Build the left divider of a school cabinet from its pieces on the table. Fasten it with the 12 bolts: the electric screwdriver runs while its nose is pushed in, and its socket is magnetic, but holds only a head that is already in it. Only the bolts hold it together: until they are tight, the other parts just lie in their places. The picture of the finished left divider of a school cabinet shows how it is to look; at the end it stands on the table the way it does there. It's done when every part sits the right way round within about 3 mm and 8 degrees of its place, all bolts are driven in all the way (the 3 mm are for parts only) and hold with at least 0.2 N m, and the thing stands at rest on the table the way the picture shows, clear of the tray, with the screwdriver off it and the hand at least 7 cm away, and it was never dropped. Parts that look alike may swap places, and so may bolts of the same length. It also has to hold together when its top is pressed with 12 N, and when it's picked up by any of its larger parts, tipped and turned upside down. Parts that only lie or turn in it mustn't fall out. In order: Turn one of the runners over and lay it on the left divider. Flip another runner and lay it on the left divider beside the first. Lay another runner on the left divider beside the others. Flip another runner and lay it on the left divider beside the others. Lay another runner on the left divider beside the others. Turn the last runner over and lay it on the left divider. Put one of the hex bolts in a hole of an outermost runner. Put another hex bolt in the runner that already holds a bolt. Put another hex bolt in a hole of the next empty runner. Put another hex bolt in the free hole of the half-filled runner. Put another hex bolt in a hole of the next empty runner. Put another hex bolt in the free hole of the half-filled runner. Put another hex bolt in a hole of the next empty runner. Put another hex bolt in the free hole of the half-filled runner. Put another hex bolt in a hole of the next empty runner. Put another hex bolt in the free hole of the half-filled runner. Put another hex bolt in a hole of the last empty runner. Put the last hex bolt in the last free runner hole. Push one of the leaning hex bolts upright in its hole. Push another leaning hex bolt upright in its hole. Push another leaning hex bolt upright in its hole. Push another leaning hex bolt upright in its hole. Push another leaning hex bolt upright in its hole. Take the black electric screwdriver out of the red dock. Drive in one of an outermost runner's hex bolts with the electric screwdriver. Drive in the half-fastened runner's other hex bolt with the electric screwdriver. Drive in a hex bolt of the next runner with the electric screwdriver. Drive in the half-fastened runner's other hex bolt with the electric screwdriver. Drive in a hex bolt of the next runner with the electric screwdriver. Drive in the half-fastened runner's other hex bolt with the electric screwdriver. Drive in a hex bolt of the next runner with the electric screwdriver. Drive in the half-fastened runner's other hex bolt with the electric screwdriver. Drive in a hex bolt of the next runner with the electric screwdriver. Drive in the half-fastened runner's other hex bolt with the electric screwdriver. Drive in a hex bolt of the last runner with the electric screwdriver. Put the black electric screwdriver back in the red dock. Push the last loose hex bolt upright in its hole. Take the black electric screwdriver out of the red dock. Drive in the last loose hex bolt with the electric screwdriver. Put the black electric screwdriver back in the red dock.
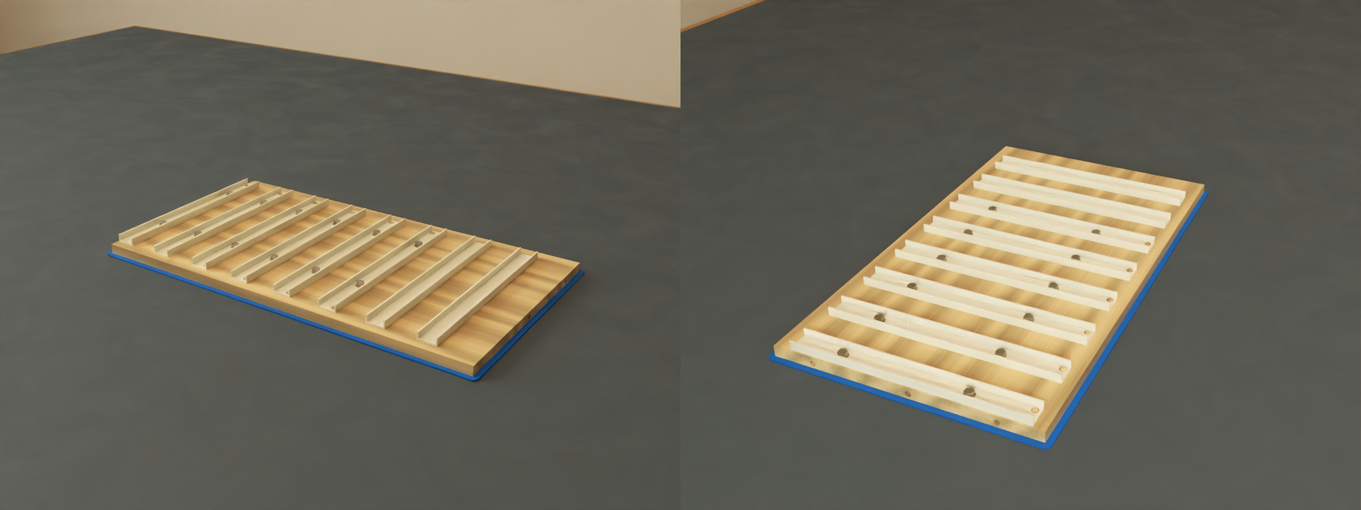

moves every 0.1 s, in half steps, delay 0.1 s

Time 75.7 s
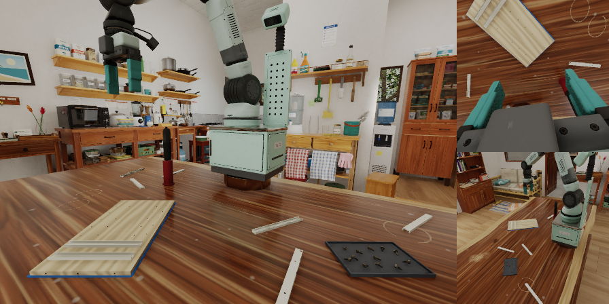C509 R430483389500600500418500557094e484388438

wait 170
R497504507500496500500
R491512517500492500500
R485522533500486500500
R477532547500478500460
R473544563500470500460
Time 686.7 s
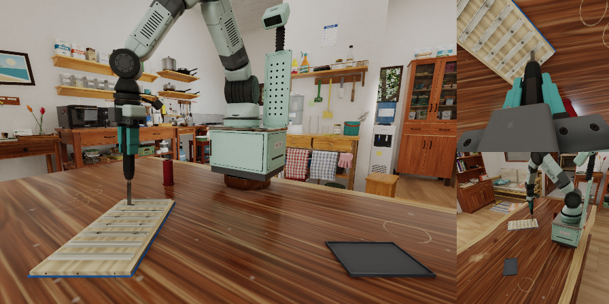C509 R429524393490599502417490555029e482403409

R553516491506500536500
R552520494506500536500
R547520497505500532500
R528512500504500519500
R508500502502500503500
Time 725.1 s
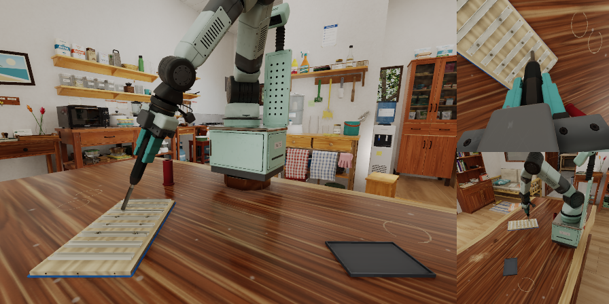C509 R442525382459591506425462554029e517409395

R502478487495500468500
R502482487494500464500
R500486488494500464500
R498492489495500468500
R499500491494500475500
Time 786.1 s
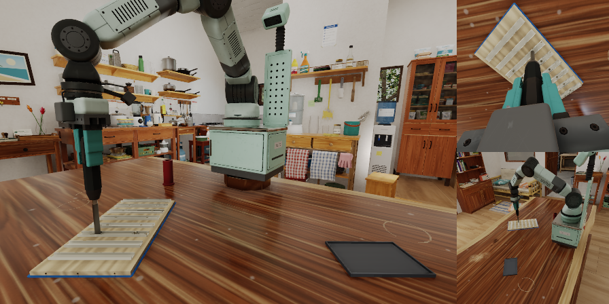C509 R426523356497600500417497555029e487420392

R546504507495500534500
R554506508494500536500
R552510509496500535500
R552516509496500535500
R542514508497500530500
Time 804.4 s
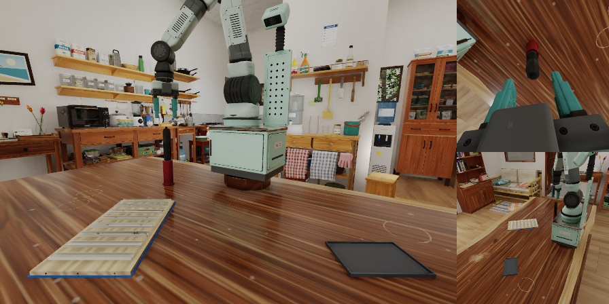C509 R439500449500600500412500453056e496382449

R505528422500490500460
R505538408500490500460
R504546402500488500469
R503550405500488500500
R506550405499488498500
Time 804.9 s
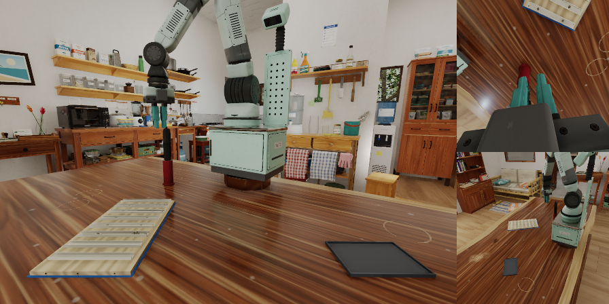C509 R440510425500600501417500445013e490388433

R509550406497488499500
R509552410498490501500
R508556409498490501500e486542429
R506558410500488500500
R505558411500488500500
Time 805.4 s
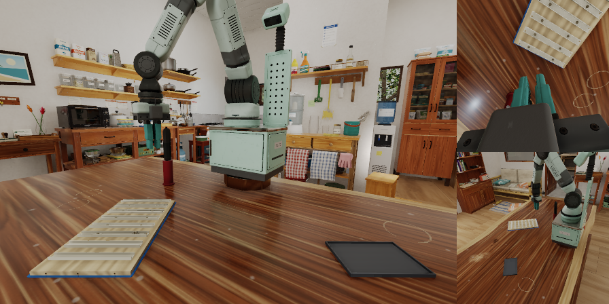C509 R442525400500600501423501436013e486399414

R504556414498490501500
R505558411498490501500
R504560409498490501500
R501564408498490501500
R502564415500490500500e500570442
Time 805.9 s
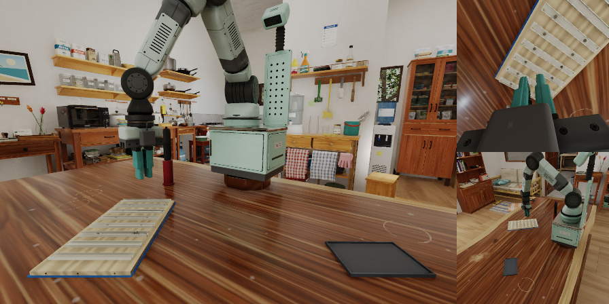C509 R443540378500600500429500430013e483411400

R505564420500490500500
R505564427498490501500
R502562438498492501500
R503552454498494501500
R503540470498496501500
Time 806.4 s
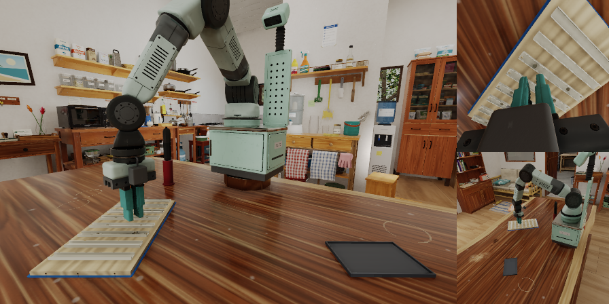C509 R444558358500600501435500424013e483433385

R502526485
R501514495
hold
hold
hold
hold
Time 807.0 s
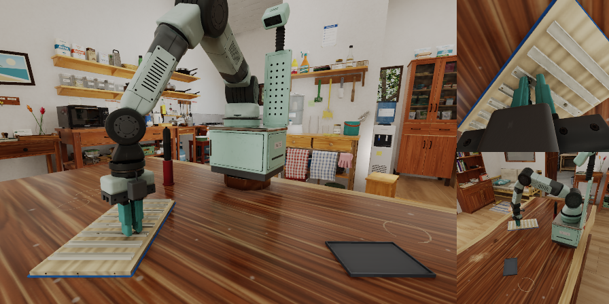C509 R445562356500600500436500423013e482436384

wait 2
R500502500
hold
R500502500
hold
R501502502
hold
R499502498
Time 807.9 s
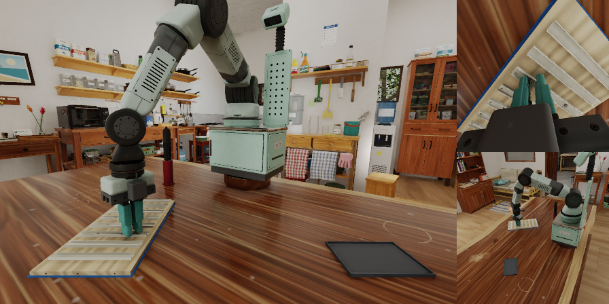C509 R445562356500600500436500423013e482436384

hold
R496502498
R495502499
R496502498
R496502498
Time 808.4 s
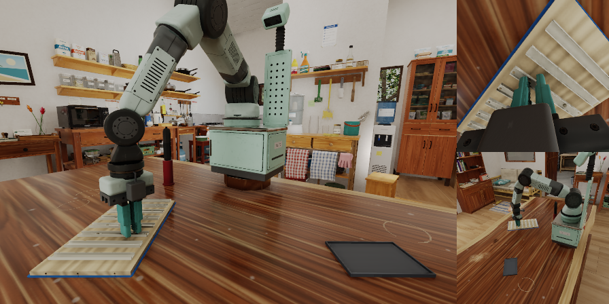C509 R444562356500600500436500423013e482437384

hold
R497502499500500500500
hold
R499500498
R499498498
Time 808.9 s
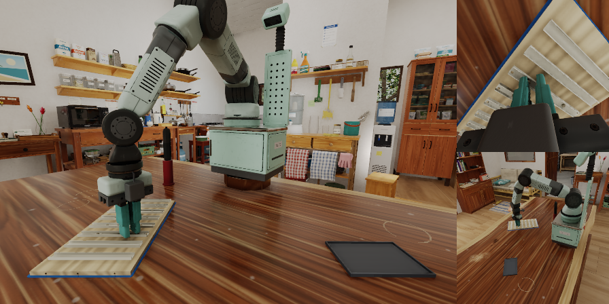C509 R444562355500600500436500423013e482437384

R500496500e506500499
R500496500
hold
hold
hold
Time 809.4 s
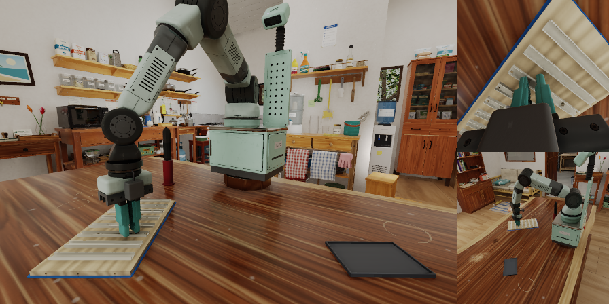C509 R444562355500600500436500423013e483437384

hold
hold
hold
R503494501
R503484501500498500500
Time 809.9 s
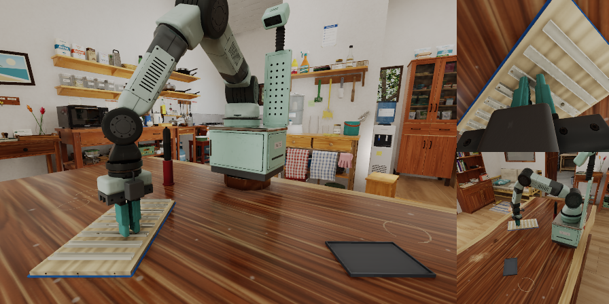C509 R444562355500600500436500423013e483437384

R505468501500496500500
R508456502500494500540
R512448500500492500540
R513448499500490500540
R512458497502492499533
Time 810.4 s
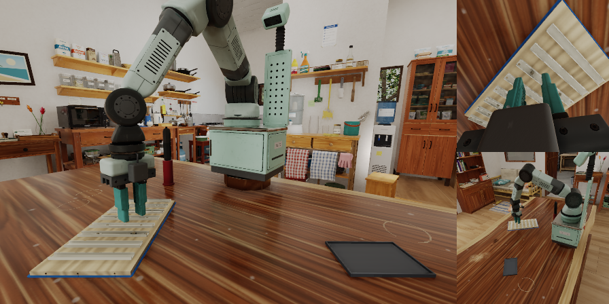C509 R446551355500600500440500420035e485429386

R509474499502496499500
R504488500
hold
hold
R500500500
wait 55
R500498500
R499492510500502500500
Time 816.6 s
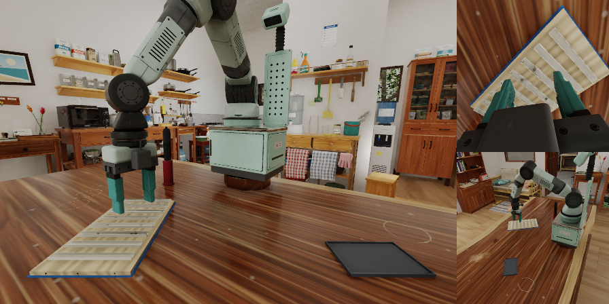C509 R448546355500600500443500418061e488425388

R496482524500506500500
R492468542500512500500e504466523
R493456558500516500500
R490448573500522500500
R489442586500528500500
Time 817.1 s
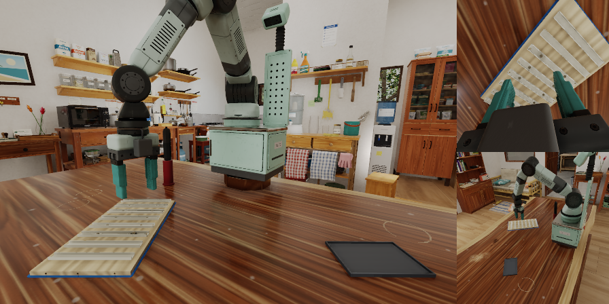C509 R447540364500600500436500423061e488417393

R490442592500530500500
R489444595500530500500e511444554
R489448595502530499500
R490450597502530499500
R492450603502530499500
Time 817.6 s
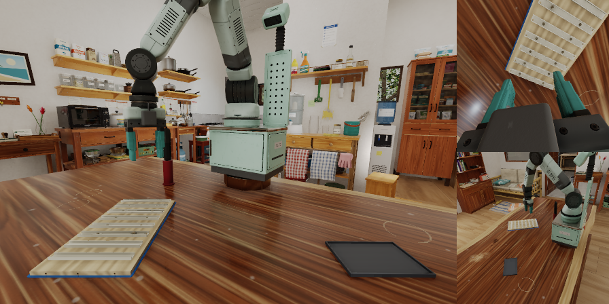C509 R443523391500600500416500445061e490399411

R496450605502530499500
R494454606502530499500
R490460608500532500500
R491464606500532500500e511474554
R490464608502532499500
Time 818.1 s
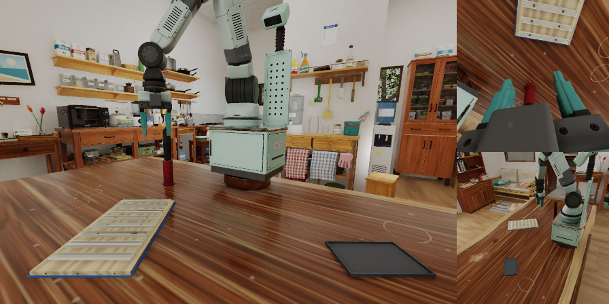C509 R441511420500600499404500472061e493388429

R490466604502530499500
R490468604503532501500
R491476598503530501500
R491482587502526499500
R491488563502518499500
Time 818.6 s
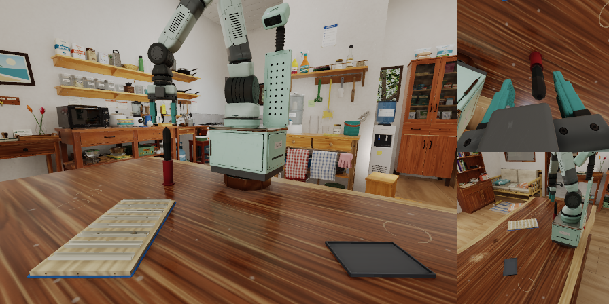C509 R439503447500600500400500501061e494384442

R493492539500512500500
R496498521
hold
R500500500503500501500
hold
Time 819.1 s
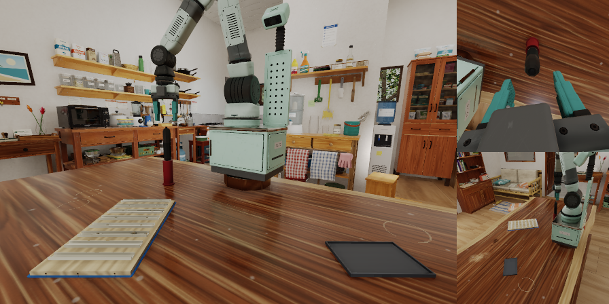C509 R438501455500600499400500508061e493384444

hold
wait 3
R500502500
R499508498
R499518498
R499534498
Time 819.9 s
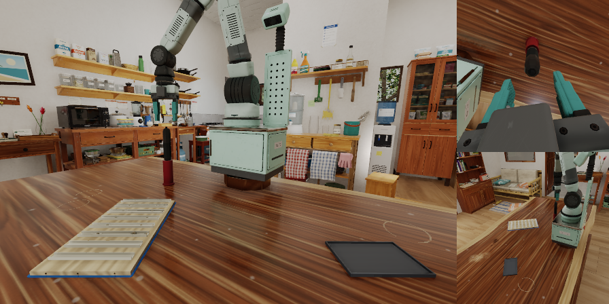C509 R438502455500600500400500508061e493384443

R499552498
R499566498e438530467
R500572500500500500488
R500566500
R499552498498500501484
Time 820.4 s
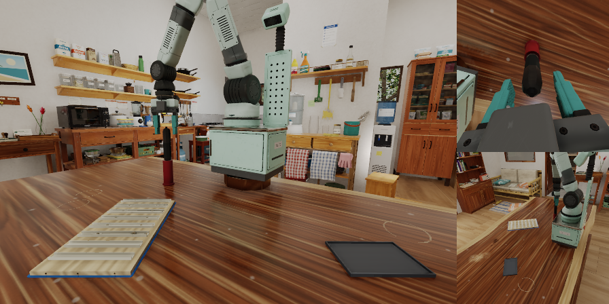C509 R438517454500600500400500508061e480390436

R499530498
R502516499500500500500
hold
hold
R500500500500500500460
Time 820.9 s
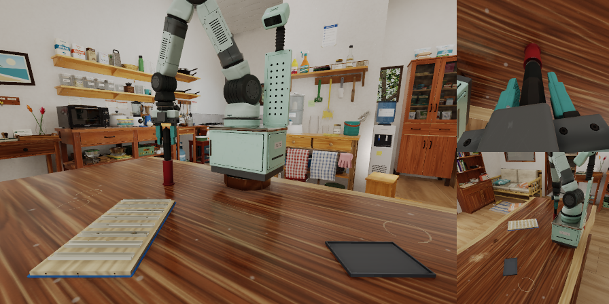C509 R438525454500600500400500508045e472394436

R500500500500500500460
R500500500500500500469
hold
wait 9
R500494500
R500486500
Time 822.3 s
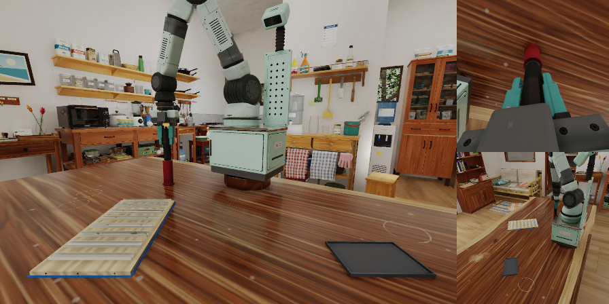C509 R438524454500600500400500508031e472394436

R500468500
R499444498
R498426497e570470504
R496412498
R495408496
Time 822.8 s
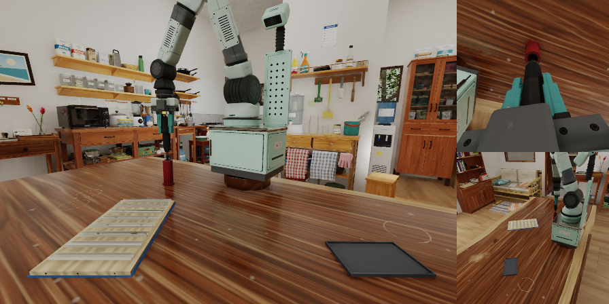C509 R438508453500600500400500508031e487387438

R494410494
R492420486500496500500
R487432471500490500500
R481454449500484500500
R472476426500476500500
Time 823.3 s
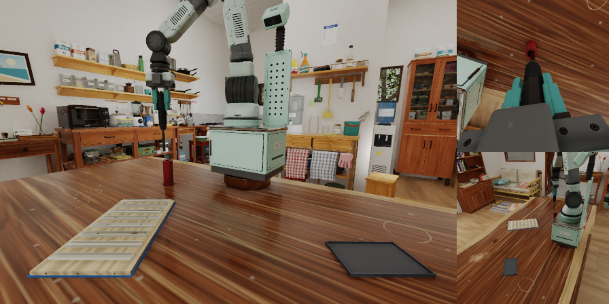C509 R435489447500600500400500501031e500382449

R467496410500470500500e481516434
R469510406498468501500
R476518398498468501500
R482526392500466500500
R490528394500466500500e483530433
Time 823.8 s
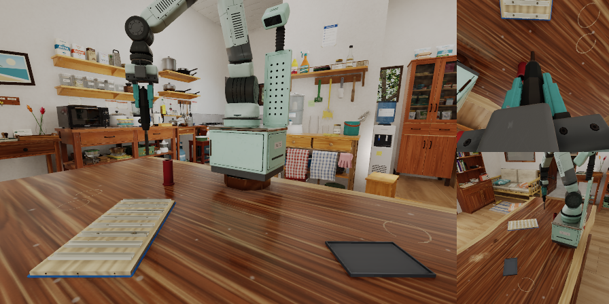C509 R428492421500600501404500472031e494387431

R499530393498464501500
R506530394498464501500
R512532395500466500500
R520534397500466500500
R530536398498466501500
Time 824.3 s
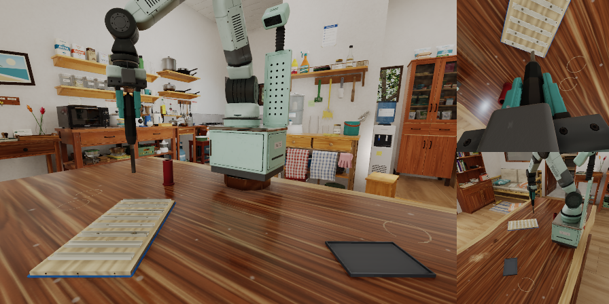C509 R429500395500600501416501445031e492394419

R538536400498468501500e511530452
R546536402500468500500
R550540412500470500500
R549544422500472500500
R542542438500478500500
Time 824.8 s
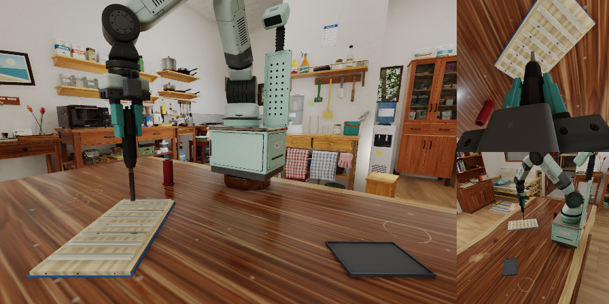C509 R441511369500600501436500423031e494402406

R534540452499482498500
R520530467497488499500
R509518483e505514485
R503508493
R502502499
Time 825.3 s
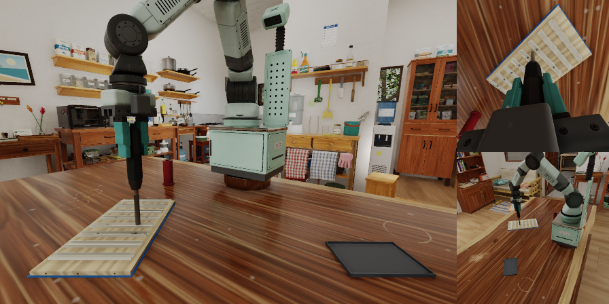C509 R447520359500600500445500416031e496408399

hold
hold
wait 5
R497500495
R493500488
R492502486
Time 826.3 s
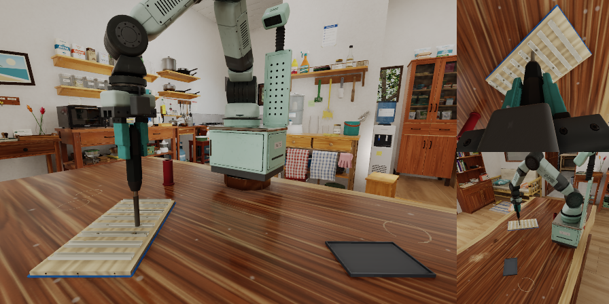C509 R447520359500600500445500416031e496409398

R493506488
R495506491
R498504497
R499502498
hold
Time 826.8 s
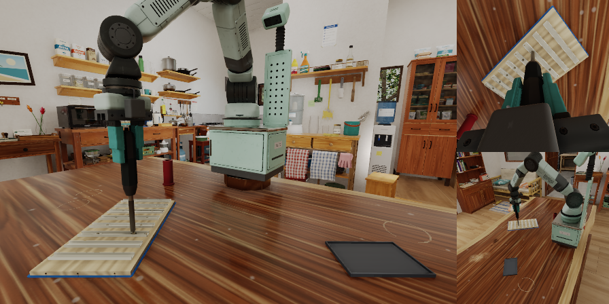C509 R445522356500600500445500416031e494411396

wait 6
R502500499
hold
R502502499
hold
R503500501
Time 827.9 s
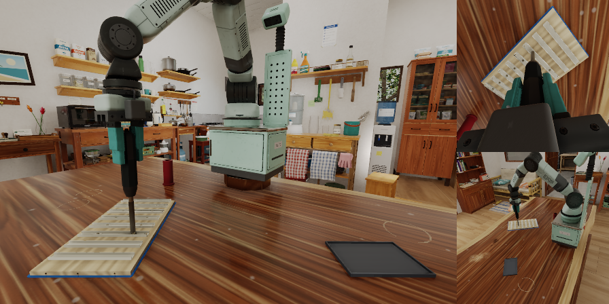C509 R446522356500600500445500416031e494412396

R501500502
R500502500
R500502500
R503502501
hold
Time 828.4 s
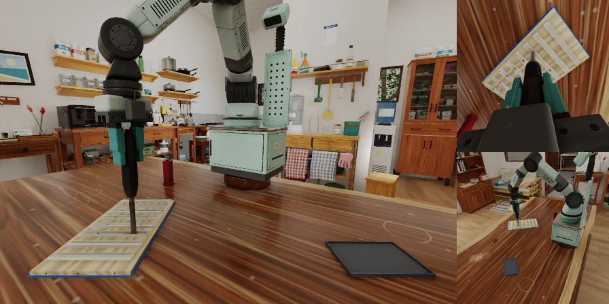C509 R446522356500600500445500416031e494412396

R503502501
R503504501
hold
R501506502
R501508502
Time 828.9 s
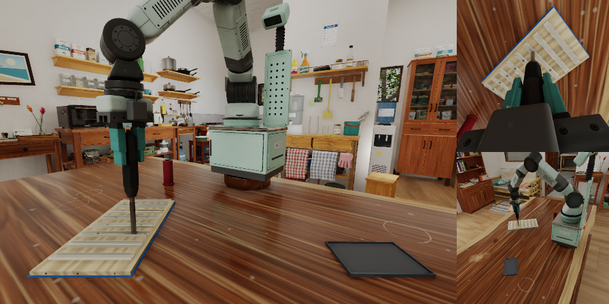C509 R446522356499600500445500416031e495411396

R500510500
R502512499
R503512501
hold
hold
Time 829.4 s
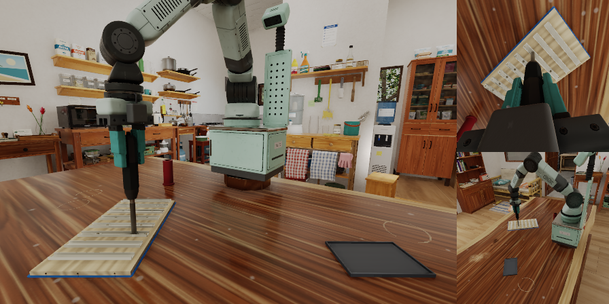C509 R446524356500600500445500416031e494412396

R500508500
hold
hold
hold
hold
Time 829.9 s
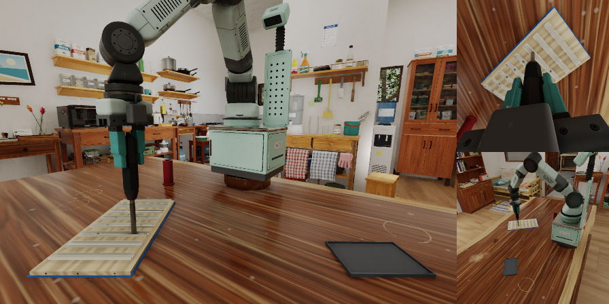C509 R446524356500600500445500416031e494412395

R501508502
hold
hold
R500508500
hold
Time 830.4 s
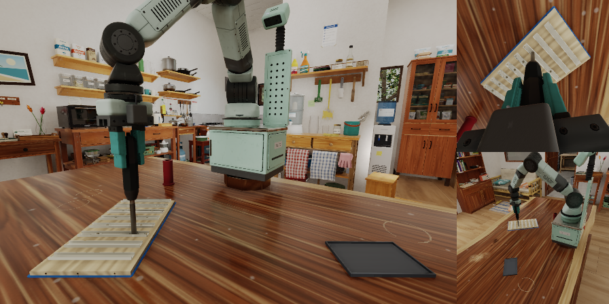C509 R446524356500600500445500416031e494412395

hold
R501508502
hold
hold
hold
